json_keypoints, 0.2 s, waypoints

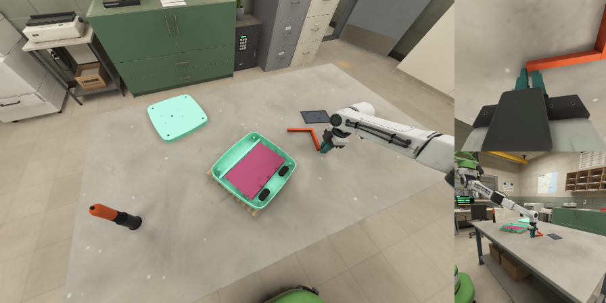R 752 -413 772, 1 3 -100, 94 -35 0, 12. Base. Head -20 56. Camera 509 171 1388, 52 -19 -83, -34 -94 0
{"arm": {"points": [751.0, -417.1, 892.4, 737.4, -407.8, 772.5, 767.6, -419.0, 772.5]}, "base": [0.0, 0.0, 0.000], "head": [-0.347, 0.979]}

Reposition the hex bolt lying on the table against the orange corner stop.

{"arm": {"points": [747.3, -425.8, 893.5, 739.6, -418.6, 773.6, 758.3, -425.6, 773.6]}}
